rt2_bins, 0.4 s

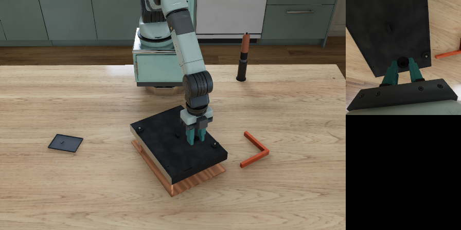R 536 121 157, 0 0 -100, -47 88 0, 31. Camera 1460 63 1033, -77 -1 -64, -1 100 -1

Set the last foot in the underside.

0 177 81 125 128 128 108 182
